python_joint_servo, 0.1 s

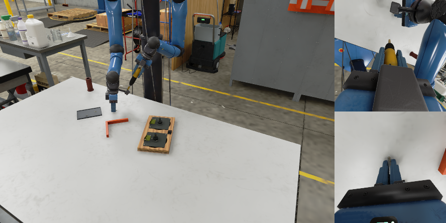R joints -10 11 76 -6 -87 83, 500 -162 14, 3 -10 -99, 95 31 0, 8. L joints -26 -6 126 23 -97 36, 375 -25 209, 14 -50 -85, 0 -86 51, 31. Torso joints 734. Base. Camera 1657 290 791, -83 -8 -55, -9 100 1
right.servo_j([-0.183, 0.189, 1.334, -0.104, -1.510, 1.441])
right.gripper.move(0.008)
left.servo_j([-0.460, -0.106, 2.197, 0.395, -1.685, 0.626])
left.gripper.move(0.031)
torso.move(0.734)
base.move(0.000, 0.000, 0.000)

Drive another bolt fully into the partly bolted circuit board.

right.servo_j([-0.183, 0.192, 1.325, -0.104, -1.505, 1.442])
right.gripper.move(0.000)
left.servo_j([-0.458, -0.107, 2.198, 0.398, -1.685, 0.627])
left.gripper.move(0.000)
